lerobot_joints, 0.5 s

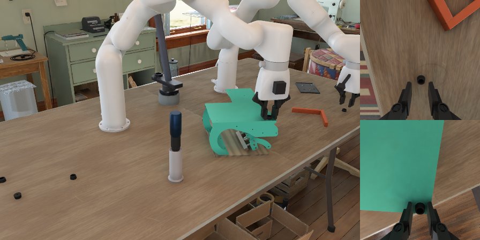R joints 59 34 -37 88 22 65 -133, 581 -27 158, 0 0 -100, 50 86 0, 28. L joints 9 37 -35 103 27 49 -129, 592 538 54, 0 0 -100, -100 0 0, 31. Camera 1173 -911 616, -69 58 -43, 64 77 0
{"right_j1.pos": 58.8, "right_j2.pos": 34.4, "right_j3.pos": -37.3, "right_j4.pos": 88.4, "right_j5.pos": 22.1, "right_j6.pos": 64.7, "right_j7.pos": -132.9, "right_grip.pos": 31, "left_j1.pos": 8.7, "left_j2.pos": 37.2, "left_j3.pos": -34.7, "left_j4.pos": 102.7, "left_j5.pos": 27.0, "left_j6.pos": 48.8, "left_j7.pos": -128.6, "left_grip.pos": 35}

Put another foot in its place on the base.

{"right_j1.pos": 58.8, "right_j2.pos": 34.4, "right_j3.pos": -37.3, "right_j4.pos": 88.4, "right_j5.pos": 22.1, "right_j6.pos": 64.7, "right_j7.pos": -132.9, "right_grip.pos": 31, "left_j1.pos": 8.2, "left_j2.pos": 38.1, "left_j3.pos": -33.9, "left_j4.pos": 103.1, "left_j5.pos": 27.7, "left_j6.pos": 47.4, "left_j7.pos": -129.1, "left_grip.pos": 34}
